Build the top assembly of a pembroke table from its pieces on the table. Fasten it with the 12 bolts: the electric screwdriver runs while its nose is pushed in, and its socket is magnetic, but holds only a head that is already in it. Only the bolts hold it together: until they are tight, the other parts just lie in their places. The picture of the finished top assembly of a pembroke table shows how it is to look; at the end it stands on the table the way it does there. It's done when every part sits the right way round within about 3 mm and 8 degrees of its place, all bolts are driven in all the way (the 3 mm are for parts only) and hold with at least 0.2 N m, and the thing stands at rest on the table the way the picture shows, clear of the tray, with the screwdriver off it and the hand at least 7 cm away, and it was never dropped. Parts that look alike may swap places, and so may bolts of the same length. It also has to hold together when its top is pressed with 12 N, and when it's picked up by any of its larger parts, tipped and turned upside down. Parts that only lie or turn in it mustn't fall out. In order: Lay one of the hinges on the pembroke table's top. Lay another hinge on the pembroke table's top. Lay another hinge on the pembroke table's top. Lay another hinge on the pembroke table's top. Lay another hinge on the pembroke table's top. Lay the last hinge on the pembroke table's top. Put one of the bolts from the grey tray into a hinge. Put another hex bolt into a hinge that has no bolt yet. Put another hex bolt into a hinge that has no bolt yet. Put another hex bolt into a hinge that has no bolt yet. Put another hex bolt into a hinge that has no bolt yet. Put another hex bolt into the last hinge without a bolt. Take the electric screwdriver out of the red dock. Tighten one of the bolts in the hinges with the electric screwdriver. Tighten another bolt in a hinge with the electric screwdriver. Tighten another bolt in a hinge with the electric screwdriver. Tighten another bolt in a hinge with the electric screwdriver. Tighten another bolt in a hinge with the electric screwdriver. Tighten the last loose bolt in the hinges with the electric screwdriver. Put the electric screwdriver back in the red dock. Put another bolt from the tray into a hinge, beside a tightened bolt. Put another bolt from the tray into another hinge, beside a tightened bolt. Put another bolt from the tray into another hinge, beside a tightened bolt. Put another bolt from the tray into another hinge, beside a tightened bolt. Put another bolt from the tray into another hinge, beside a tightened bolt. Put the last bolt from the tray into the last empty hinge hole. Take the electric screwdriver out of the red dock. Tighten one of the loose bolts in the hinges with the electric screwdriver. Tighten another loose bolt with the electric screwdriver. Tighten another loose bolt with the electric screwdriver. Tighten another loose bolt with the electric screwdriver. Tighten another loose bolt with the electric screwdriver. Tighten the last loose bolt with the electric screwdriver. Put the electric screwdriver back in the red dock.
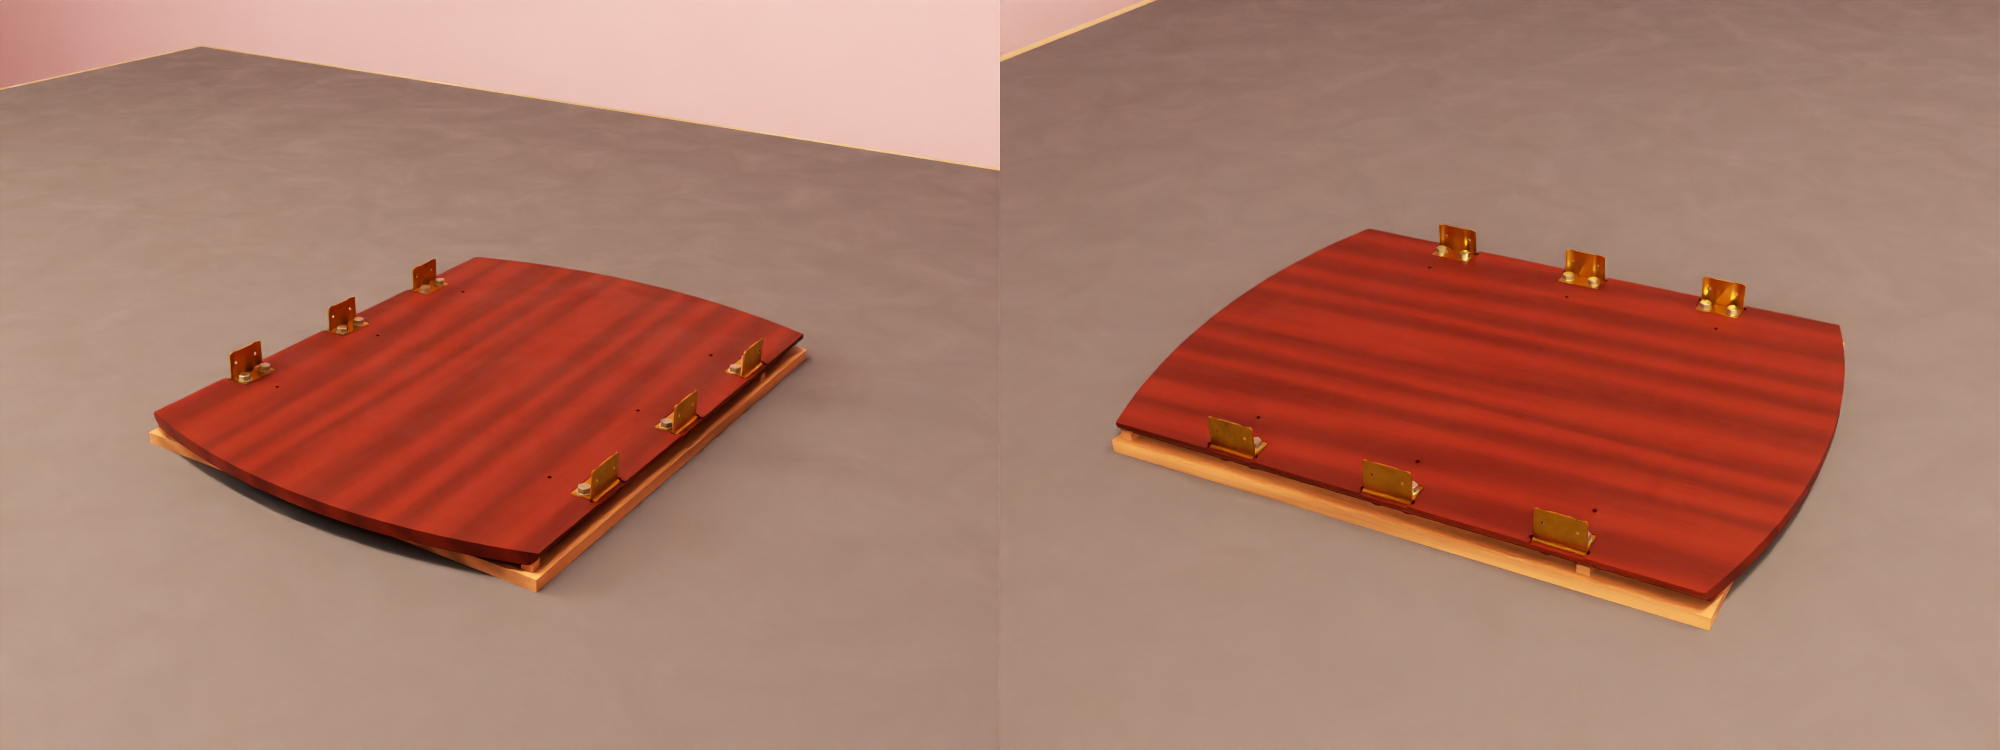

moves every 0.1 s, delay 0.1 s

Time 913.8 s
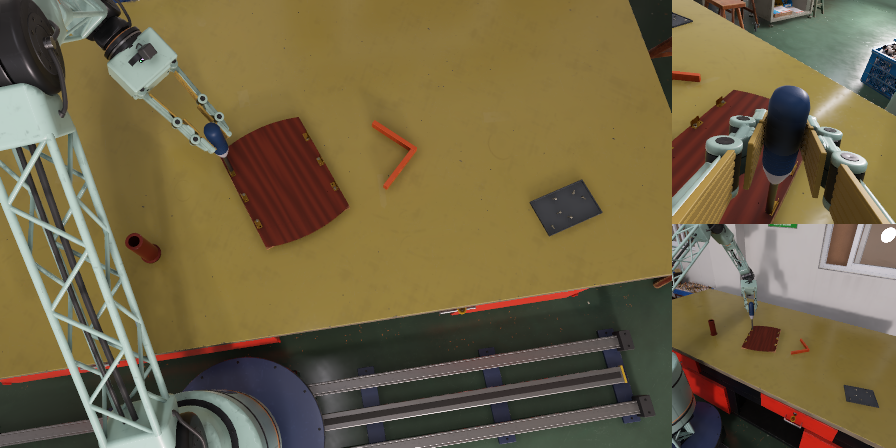C572 R432761383566547441434499425035e395639351

hold
hold
hold
hold
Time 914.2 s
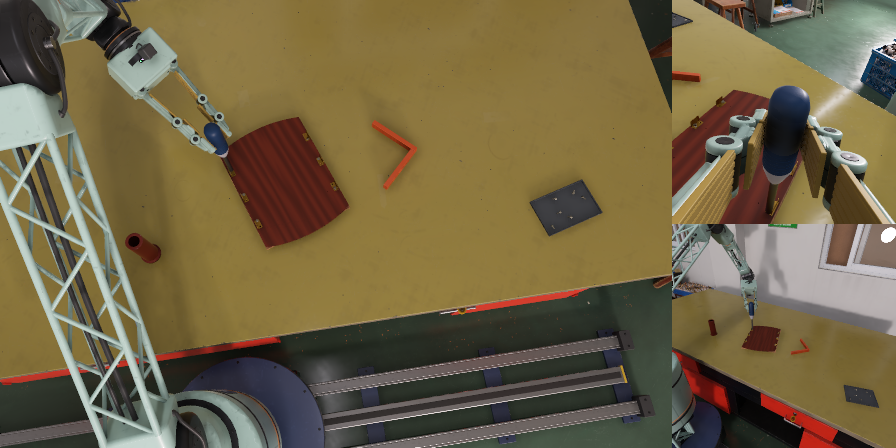C572 R432761383566547441434499425035e395639351

hold
hold
hold
hold
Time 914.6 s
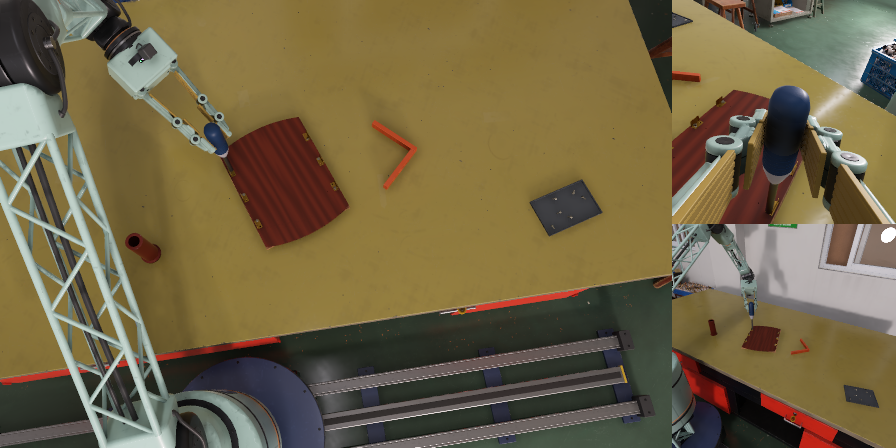C572 R432761383566547441434499425035e395639351

hold
hold
hold
hold
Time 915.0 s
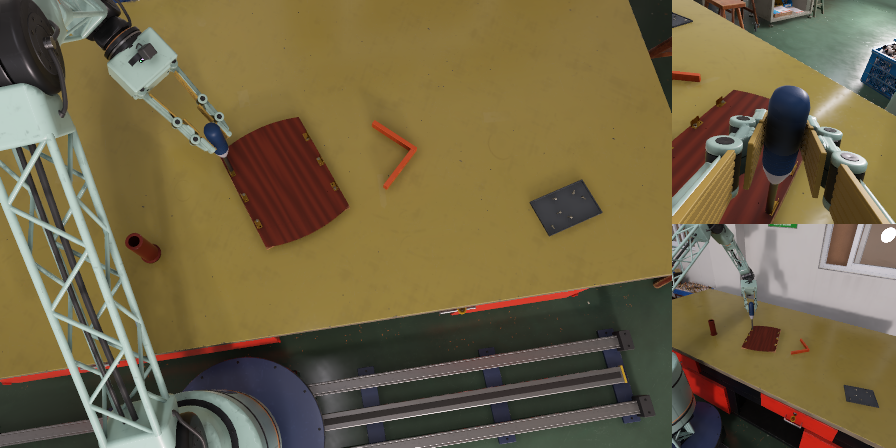C572 R432761383566547441434499425035e395639351

hold
hold
hold
hold
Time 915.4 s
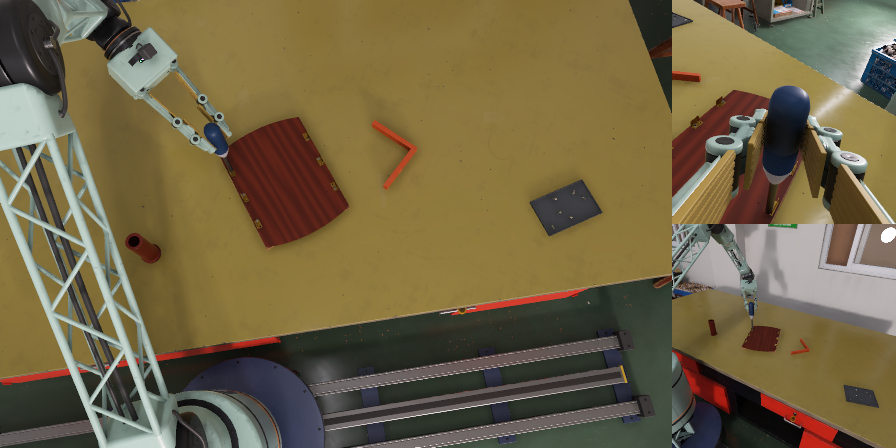C572 R432761383566547441434499425035e395639351

hold
hold
hold
hold
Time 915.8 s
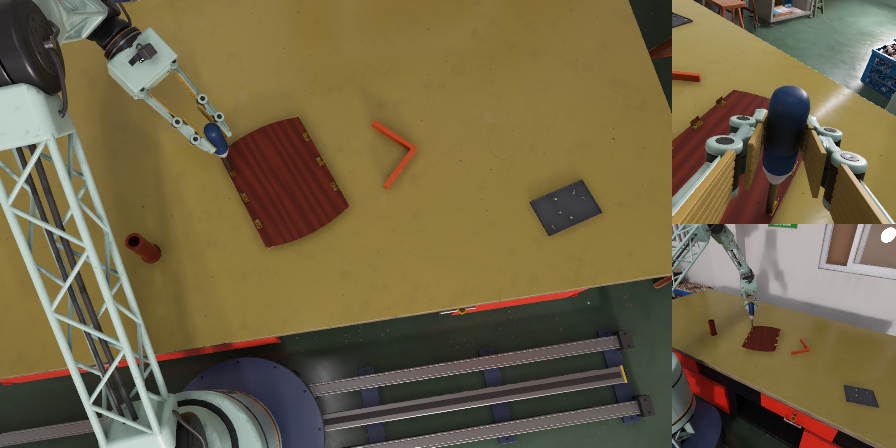C572 R432761383566547441434499425035e395639351

hold
hold
hold
hold
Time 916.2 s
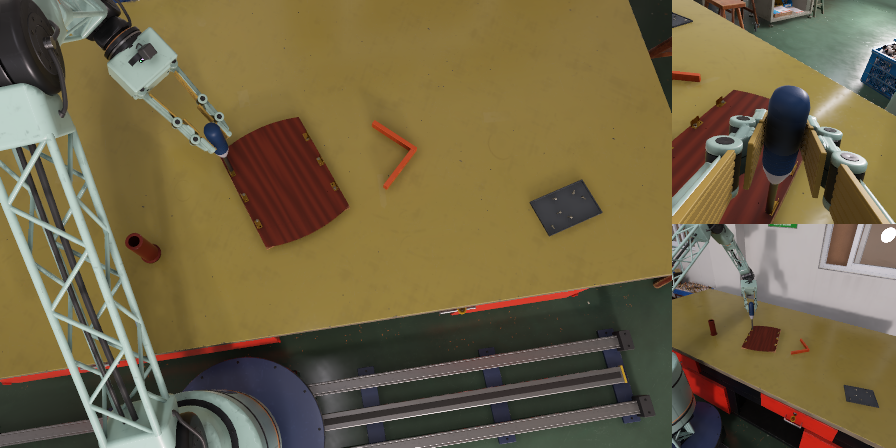C572 R432761383566547441434499425035e395639351

hold
hold
hold
hold
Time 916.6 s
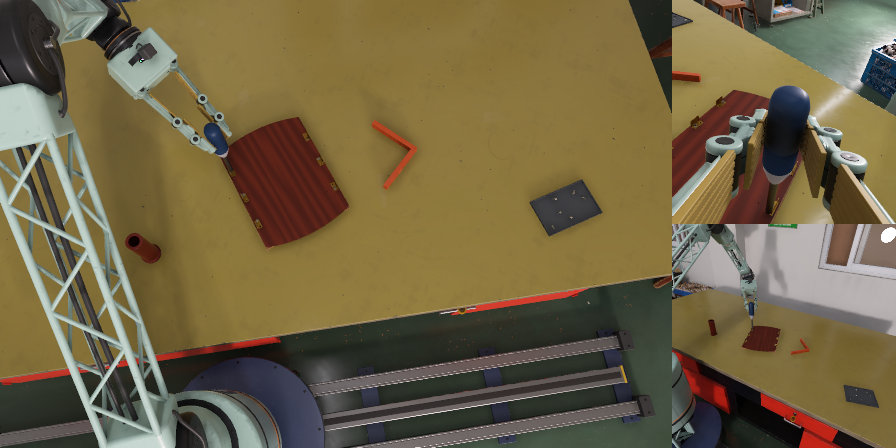C572 R432761383566547441434499425035e395639351

hold
hold
hold
hold
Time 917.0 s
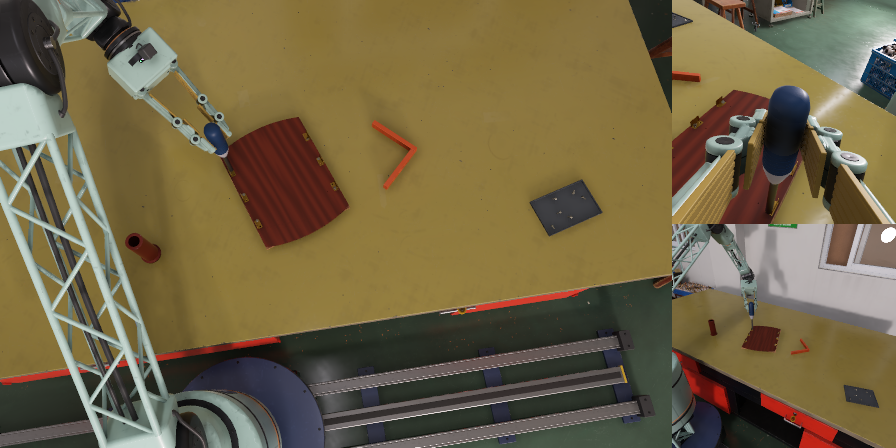C572 R432761383566547441434499425035e395639351

R502501501
R504499502500500501500
R508498504499500502500
R512500506498500504500
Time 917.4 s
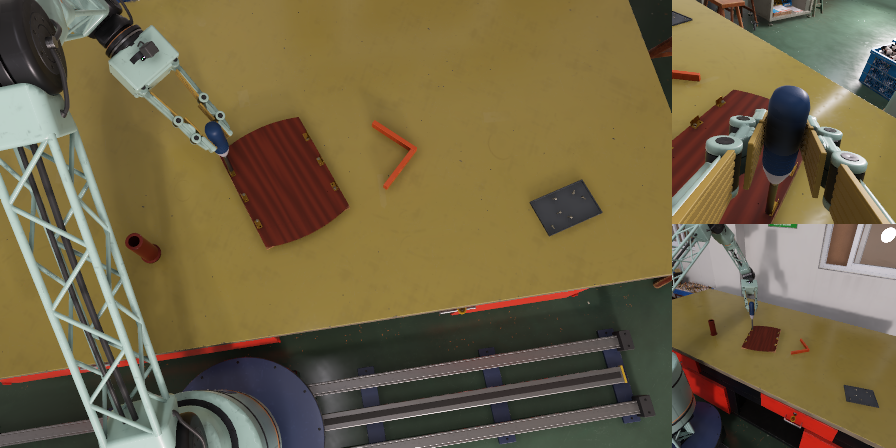C572 R433760384565547440434497425035e396639351

R517502509497500507500
R520503510496500509500
R521504510495499510500
R520505510495499510500
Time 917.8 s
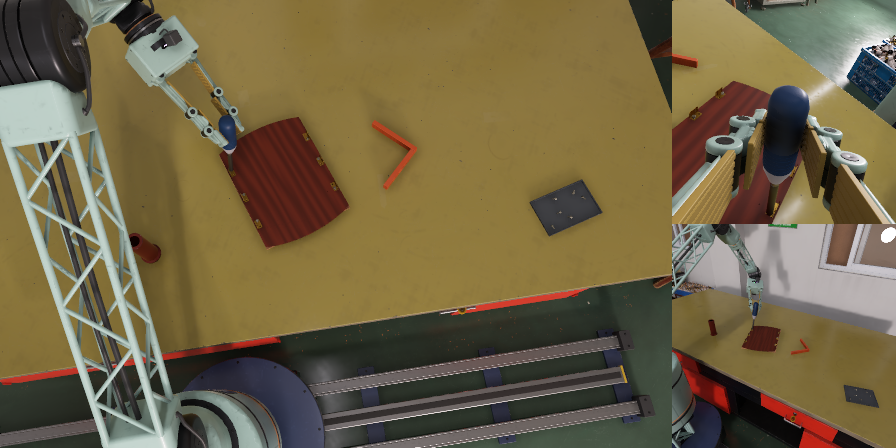C572 R439760387557551436434482427035e403639353

R518505509495498510500
R516505508496498509500
R512504506497498507500
R507503504498498505500
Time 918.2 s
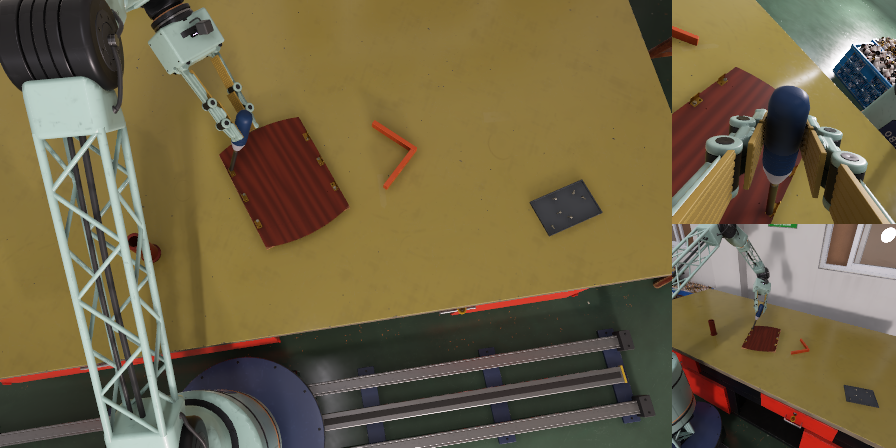C572 R446762391548555432439465429035e412643356

R504501502499499503500
hold
R500498500
R500497500
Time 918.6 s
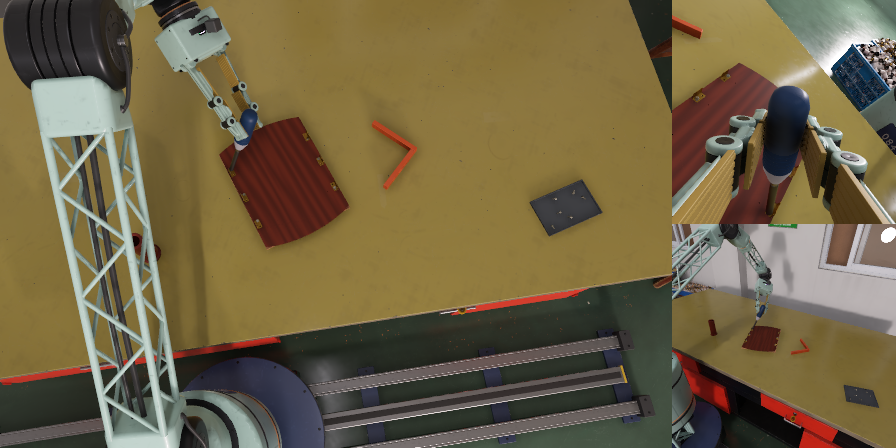C572 R448763392547556431441462429035e415643357

R501496501
R501496501
R501495500
R501493497500500498500
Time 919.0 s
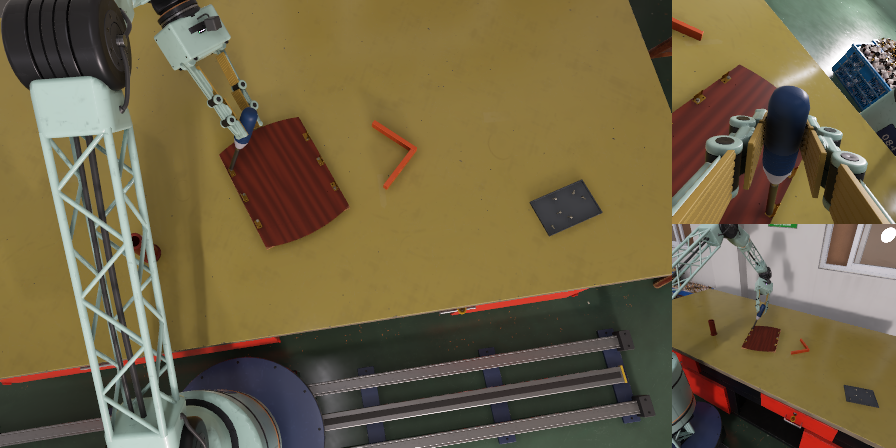C572 R448762392547556431441462429035e415643356

R499492490502500495500
R495493483504500491500
R493493476506499488500
R491493472507499487500
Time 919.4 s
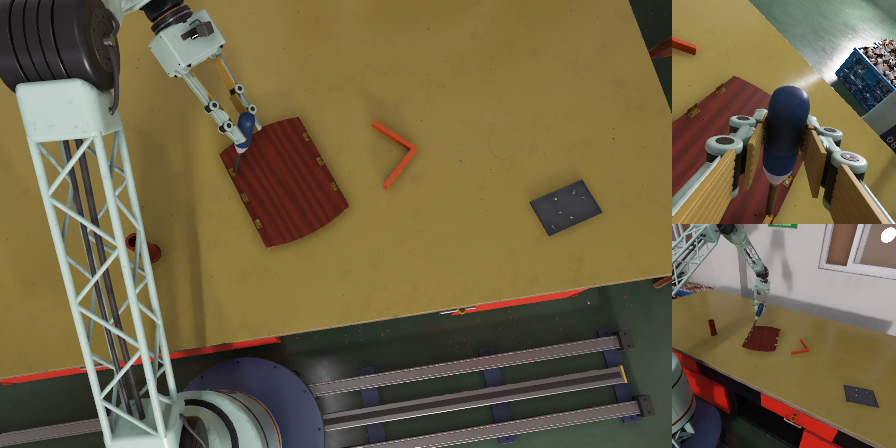C572 R447759387552554434438471427035e413639353

R490493469507500486500
R490495470507501487500
R491496475505501489500
R493498481503502492500
